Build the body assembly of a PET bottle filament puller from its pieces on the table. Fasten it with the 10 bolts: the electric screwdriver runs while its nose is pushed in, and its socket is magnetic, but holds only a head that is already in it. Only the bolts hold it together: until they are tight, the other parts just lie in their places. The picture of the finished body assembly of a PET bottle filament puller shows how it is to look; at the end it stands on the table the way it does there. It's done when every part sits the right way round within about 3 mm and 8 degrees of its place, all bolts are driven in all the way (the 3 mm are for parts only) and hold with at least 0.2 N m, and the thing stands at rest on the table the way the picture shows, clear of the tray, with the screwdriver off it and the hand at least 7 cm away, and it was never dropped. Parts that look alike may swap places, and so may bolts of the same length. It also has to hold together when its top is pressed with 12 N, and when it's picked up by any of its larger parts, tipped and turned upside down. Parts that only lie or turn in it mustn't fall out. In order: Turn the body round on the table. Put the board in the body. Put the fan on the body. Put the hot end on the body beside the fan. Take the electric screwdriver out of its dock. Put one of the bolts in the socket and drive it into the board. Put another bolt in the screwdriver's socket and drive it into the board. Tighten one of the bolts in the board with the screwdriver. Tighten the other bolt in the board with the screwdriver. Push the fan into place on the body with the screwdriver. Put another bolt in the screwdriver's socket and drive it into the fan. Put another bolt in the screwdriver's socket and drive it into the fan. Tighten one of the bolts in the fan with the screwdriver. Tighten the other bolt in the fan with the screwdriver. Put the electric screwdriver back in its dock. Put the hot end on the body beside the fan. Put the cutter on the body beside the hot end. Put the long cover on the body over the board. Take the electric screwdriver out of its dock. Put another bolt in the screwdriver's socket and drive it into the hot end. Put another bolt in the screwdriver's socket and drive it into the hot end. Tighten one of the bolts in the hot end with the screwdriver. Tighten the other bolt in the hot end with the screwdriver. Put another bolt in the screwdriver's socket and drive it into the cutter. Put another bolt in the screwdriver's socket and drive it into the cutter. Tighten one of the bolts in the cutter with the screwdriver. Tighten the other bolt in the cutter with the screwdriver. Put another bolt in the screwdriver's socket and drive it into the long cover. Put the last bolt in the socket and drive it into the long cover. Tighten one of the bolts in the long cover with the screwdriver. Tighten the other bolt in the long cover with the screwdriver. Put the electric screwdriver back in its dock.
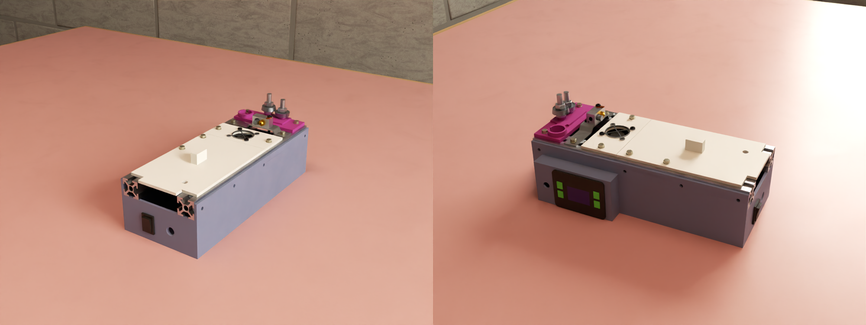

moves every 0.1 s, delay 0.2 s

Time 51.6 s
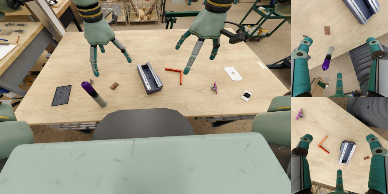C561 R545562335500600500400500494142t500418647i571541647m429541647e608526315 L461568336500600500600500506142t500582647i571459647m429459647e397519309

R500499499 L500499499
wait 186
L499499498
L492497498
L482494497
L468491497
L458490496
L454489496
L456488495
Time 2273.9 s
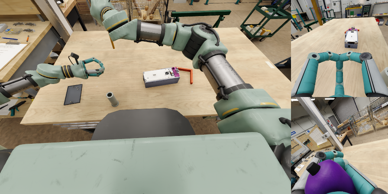C561 R447543389445500584538589525012t500503636i486492557m519488585e549552331 L446599353587522544549461422000t500508632i507496632m493496632e364566266

Rt500502499i527521464 L536491518504499489500
L530495514502499495500i495503497m505503497e524531516
Rt500503499i526520462 L525497510t500496497i494503496m506503496
Ri527521464 L516498505i494504495m506504495e513514509
L508497502t500497498i496503497m504502497
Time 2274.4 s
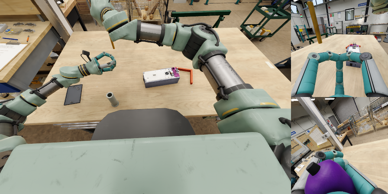C561 R447543389445500584538589525011t500502636i486492557m519488585e549552331 L462594361589499545540455420000t500508632i507496632m493496632e375588272

Ri526520462
Ri527520464
hold
Ri526520462
Ri527520464
hold
Ri526520462
Ri527520464
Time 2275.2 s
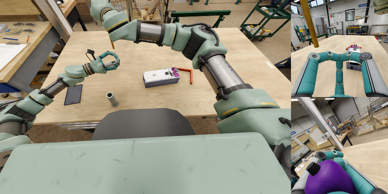C561 R447543389445500584538589525012t500503635i486492557m519488585e549552331 L465594363589498546540455420000t500508632i507496632m493496632e378591274

Rt500503498
Ri526520462
Ri527521464
hold
Ri526520462
Ri527521464
hold
Ri526520462
Ri527521464
hold
Ri526520462
Ri527520464
hold
Ri526520462
Ri527520464
hold
Ri526520462
Ri527520464
hold
Ri526520462
R504499494i527521464
R508500487
R512501479i526520462
R515501473t500503499i527521464
R515502474
R513501479i526520462
R509500486i527521464
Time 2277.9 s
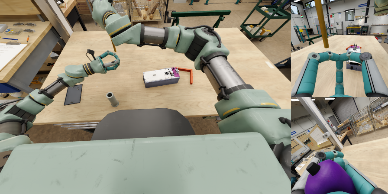C561 R451544382445500584538589525012t500503635i486492557m519488585e553554331 L465594363589498546540455420000t500508632i507496632m493496632e378591274

hold
Ri526520462
Ri527520464
hold
Ri526520462
Ri527520464
Rt500502499
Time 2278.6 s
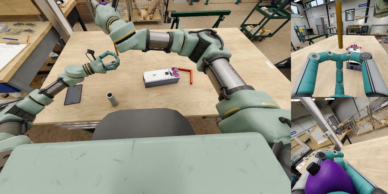C561 R454545377445500584538589525012t500503636i486492557m519488585e556556331 L465594363589498546540455420000t500508632i507496632m493496632e378591274

Ri526520462
Ri527521464
hold
Ri526520462
Ri527521464
hold
Ri526520462
Ri527521464
hold
Ri526520462
Rt500501499i527521464
hold
Ri526520462
Ri527521464
Rt500502499
Ri526520462
Rt500503499i527521464
hold
Ri526520462
Ri527521464
hold
Ri526520462
Ri527520464
hold
Ri526520462
Ri527520464
hold
Ri526520462
Ri527521464
hold
Ri526520462
Ri527521464
hold
Ri526520462
Ri527521464
hold
Ri526520462
Ri527521464
hold
Ri526520462
Ri527520464
hold
Ri526520462
Ri527520464
hold
Ri526520462
Ri527521464
hold
Ri526520462
Ri527521464
hold
Ri526520462
Ri527521464
hold
Ri526520462
Ri527521464
hold
Ri526520462
Ri527521464
hold
Ri526520462
Ri527520464
hold
Ri526520462
Ri527520464
hold
Ri526520462
Ri527521464
hold
Ri526520462
Ri527521464
hold
Ri526520462
Ri527521464
hold
Ri526520462
Ri527521464
hold
Ri526520462
Ri527521464
hold
Ri526520462
Ri527521464
hold
Ri526520462
Ri527521464
hold
Ri526520462
Ri527520464
R501501499
R500503499i526520462
R500505499i527520464
R499505499
Ri526520462
R501500499i527521464
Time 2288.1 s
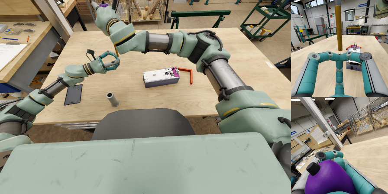C561 R454547377445500584538589525012t500503636i486492557m519488585e555557331 L465594363589498546540455420000t500508632i507496632m493496632e378591274

hold
Ri526520462
Ri527521464
L501498499
Ri526520462
Ri527521464
hold
Ri526520462
Ri527521464
hold
Ri526520462
Ri527521464
hold
Ri526520462
Ri527521464
hold
Ri526520462
Ri527521464
hold
R501498499i526520462
R502498500i527521464
hold
R502498500i526520462
Ri527520464
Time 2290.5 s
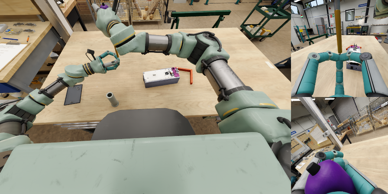C561 R453548378445500584538589525012t500503636i486492557m519488585e555558331 L465594363589498546540455420000t500508632i507496632m493496632e378591274

hold
Ri526520462
Ri527520464
hold
Rt500502499i526520462
Ri527521464
hold
Ri526520462
Ri527521464
hold
Ri526520462
Ri527521464
hold
Ri526520462
Ri527521464
hold
Ri526520462
Ri527521464
R501499499
R500501499i526520462
R500503499i527521464
R500504499
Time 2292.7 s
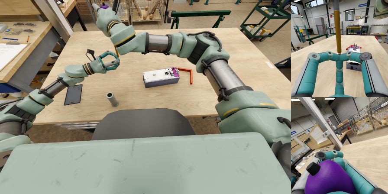C561 R454548378445500584538589525012t500503636i486492557m519488585e555558331 L465594363589498546540455420000t500508632i507496632m493496632e378591274

R500505500i526520462
R500505500i527521464
R501504500
Ri526520462 Lm505503497
Ri527521464
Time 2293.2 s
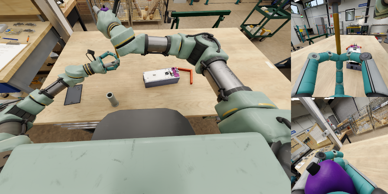C561 R453550378445501584539589525012t500503636i486492557m519488585e555559331 L465594363589498546540455420000t500508632i506496632m492495632e378591274

R501502499
Ri526520462
Ri527520464
R501502498
Ri526520462
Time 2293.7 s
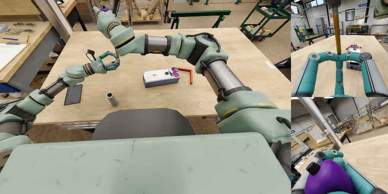C561 R453550379445502584539589524012t500503636i486492557m519488585e555559331 L465594363589498546540455420000t500508632i506495633m493495632e378591274

R501503499i527520464
hold
Ri526520462
Ri527520464
hold
Ri526520462
Ri527520464
Rt500503498
Ri526520462
Ri527520464
hold
Ri526520462
Ri527520464
hold
Ri526520462
Ri527520464
hold
Ri526520462
Ri527520464
hold
Ri526520462
Ri527520464
hold
Ri526520462
Ri527520464
R501501498
Ri526520462
Ri527520464
hold
Ri526520462
Ri527520464
R501502499
Ri526520462
Ri527520464
hold
Ri526520462
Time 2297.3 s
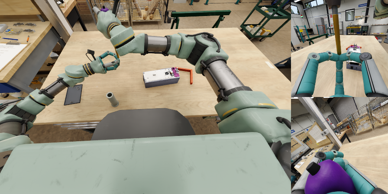C561 R453551379445502584540589524012t500503635i486492557m519488585e555558331 L465594363589498546540455420000t500507632i506495633m492495632e378591274

R501501498i527520464
hold
Ri526520462
Ri527520464
hold
Ri526520462
Ri527520464
hold
Ri526520462
Ri527520464
hold
Ri526520462
Ri527520464
hold
Ri526520462
Ri527521464
hold
R501501498i526520462
R502499498t500503498i527520464
R502497498
R502495497i526520462
Rt500503499i527520464
R501497497
Ri526520462
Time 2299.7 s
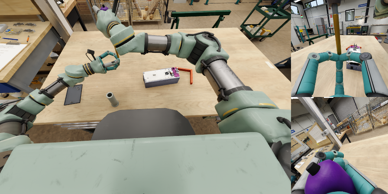C561 R453549378445502584539589524012t500504635i486492557m519488585e555558331 L465594363589498546540455420000t500507632i506496633m493495632e378591274

R501499498i527520464
hold
Ri526520462
Ri527520464
hold
Rt500502499i526520462
Ri527520464
hold
Ri526520462
Ri527521464
hold
Ri526520463
Ri527521464
hold
Ri526520463
Ri527520464
hold
Ri526520463 Li496503497m504503497
Ri527520464 Lt500498499i497502498m503502498
hold
Ri526520463 Lt500499499i498502498m502502498
Rt500502499i527520464 Li498502499m502501499
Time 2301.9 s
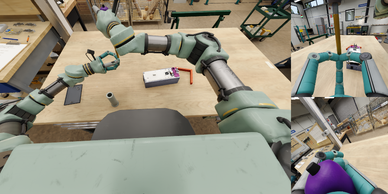C561 R453549378445501584539589525012t500503636i486492557m519488585e555558331 L465594363589498546540455420000t500508632i507496633m493495632e378591274

Li499501499
Ri526520463
Ri527520464 Lm501501499
R501499498500500501500
Ri526520463
Ri527520464
hold
R502498499i526520463
R502496499i527520464
R502493499
R501490498i526520463
R501487498i527520464
R501484498
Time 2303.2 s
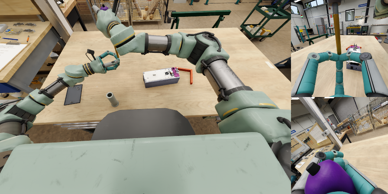C561 R453549378445501583539589525012t500503636i486492557m519488585e555557331 L465593363589498546540455420000t500508632i507496633m492495632e378591274

R501484499i526520463
Ri527521464
R501494499500500500500
Ri526520463
Ri527521464
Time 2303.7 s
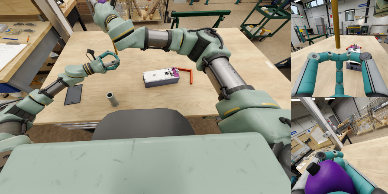C561 R453544378445500584538589525012t500503636i486492557m519488585e554555331 L465593363589498546540455420000t500508632i507496633m492495632e378591274

hold
Ri526520463
Ri527521464
hold
Ri526520463
Ri527520464
hold
Ri526520463
Ri527520464
hold
Ri526520463
Ri527521464
hold
Ri526520463
Ri527521464
hold
Ri526520463
Ri527521464
hold
Ri526520463
Ri527521464 Lm502501499
Lt500497498i496503497m505503497
Ri526520463
Ri527520464
Li496503497
Ri526520463
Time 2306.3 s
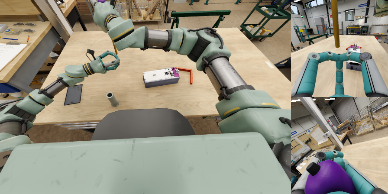C561 R453544378445500583538589525012t500503636i486492557m519488585e554555331 L465594363589498546540455420000t500508632i507496632m493496632e378591274

Ri527520464
hold
Ri526520463
Ri527521464
hold
Ri526520463
Ri527521464
hold
Ri526520463
Ri527521464
Rt500501499
Ri526520463
Ri527521464
Rt500502499
Ri526520463
Rt500503499i527521464
hold
Ri526520463
Ri527520464
hold
Ri526520463
Ri527520464
hold
Rt500503498i526520463
Ri527520464
hold
Ri526520463
Ri527521464
hold
Ri526520463
Ri527521464
hold
Ri526520463
Ri527521464
hold
Ri526520463
Ri527521464
hold
Rt500503499i526520463
Ri527520464
hold
Ri526520463
Ri527520464
hold
Ri526520463
Ri527521464
hold
Ri526520463
Rt500502499i527521464
hold
Ri526520463
Ri527521464
hold
Ri526520463
Ri527521464
hold
Rt500502499i526520463
Ri527521464
hold
Ri526520463
Ri527521464
hold
Ri526520463
Ri527521464
hold
Ri526520463
Rt500501499i527521464
hold
Ri526520463
Rt500502499i527521464
hold
Rt500503499i526520463
Ri527521464
hold
Ri526520463
Ri527520464
hold
Ri526520463
Ri527520464
Rt500503498
Ri526520463
Ri527521464
hold
Ri526520463
Ri527521464
hold
Ri526520463
Ri527521464
hold
Ri526520463
Ri527521464
hold
Ri526520463
Ri527521464
hold
Ri526520463
Ri527521464
hold
Ri526520463
Ri527521464
hold
Ri526520463
Ri527520464
hold
Ri526520463
Ri527521464
hold
Ri526520463
Ri527521464
hold
Ri526520463
Ri527521464
hold
Ri526520463
Ri527521464
hold
Ri526520463
Rt500503498i527520464
hold
Ri526520463
Ri527521464
hold
Ri526520463
Ri527521464
hold
Ri526520463
Ri527521464
Rt500503499
Ri526520463
Ri527521464
hold
Ri526520463
Ri527520464
hold
Rt500502499i526520463
Ri527521464
hold
Ri526520463
Ri527521464
hold
Ri526520463
Ri527521464
Rt500502499
Ri526520463
Ri527521464
hold
Ri526520463
Ri527521464
hold
Rt500501499i526520463
Ri527521464
hold
Rt500502499i526520463
Ri527521464
Rt500503499
Ri526520463
Ri527521464
hold
Ri526520463
Ri527521464
hold
Ri526520463
R502500498i527521464
R503504498
R503508497i526520463
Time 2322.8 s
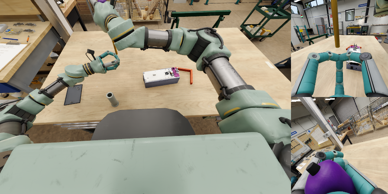C561 R453544378445500583538589525012t500503636i486492557m519488585e554555331 L465594363589498546540455420000t500508632i506496632m493496632e378591274

R503509497i527521464
R502507497
R502503498i526520463
Ri527521464
hold
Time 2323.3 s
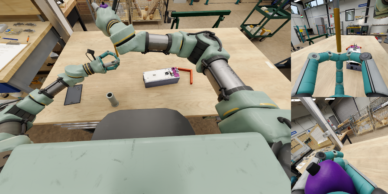C561 R453547378445500583538589525012t500503636i486492557m519488585e555558331 L465594363589498546540455420000t500508632i506496632m493496632e378591274

Ri526520463
Ri527521464
hold
Ri526520463
Ri527521464
hold
Ri526520463
Ri527521464
hold
Ri526520463
Ri527521464
hold
Ri526520463
Ri527521464
hold
Ri526520463
Ri527521464
hold
Ri526520463
Ri527521464
hold
Ri526520463
Ri527521464
hold
Ri526520463
Ri527521464
R501500499
R501502500i526520463
R501505500i527521464
R501505500
R501505500i526520463 Li496503497
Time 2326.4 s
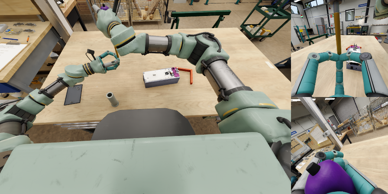C561 R453549378445500583538589525012t500503636i486492557m519488585e555558331 L465594363589498546540455420000t500508632i506496632m493496632e378591274

R500504500i527521464
hold
R501502499i526520463
R501502499i527520464
hold
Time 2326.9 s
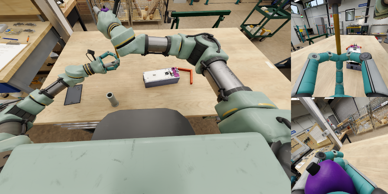C561 R453550378445501584539589524012t500503636i486492557m519488585e555559331 L465594363589498546540455420000t500507632i506495632m493496632e378591274

R501503499i526520463
Ri527520464
hold
Ri526520463
R501502499i527520464
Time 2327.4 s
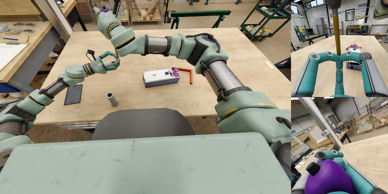C561 R453551379445501584539589524012t500503636i486492557m519488585e555559331 L465594363589498546540455420000t500507632i505495633m492495632e378592274

L501497499t500497498i496504496
R501503498i526520463 Lm507504496
Ri527520464 Li495506495m508504495
hold
Ri526520463 Li497505496m507502496
